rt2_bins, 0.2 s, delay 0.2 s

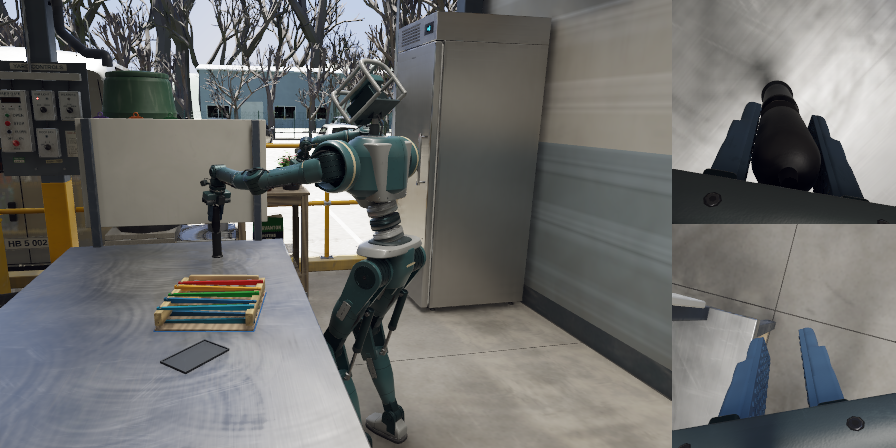R 638 -247 1041, 36 -10 -93, -22 -97 1, 24. L 689 223 933, 23 -4 -97, -17 -99 0, 36. Base. Camera -985 1532 1387, 60 -77 -22, -79 -61 1

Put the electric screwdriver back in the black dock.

0 128 128 128 128 128 128 199 128 128 127 127 128 128 112 128 128 128
